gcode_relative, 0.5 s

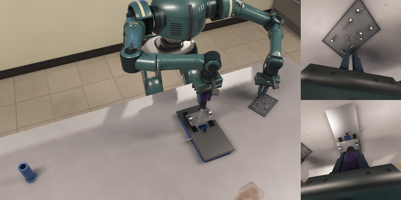R 479 -82 228, -1 0 -100, 1 -100 0, 35. L 403 331 34, 0 -1 -100, -50 -86 0, 11. Base. Camera 1119 -560 1091, -62 23 -75, 35 94 0

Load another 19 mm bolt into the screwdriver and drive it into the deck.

T1 G91 G1 X-4.1 Y0.7 Z-8.5 A0.0 B0.0 C0.0 S0.0
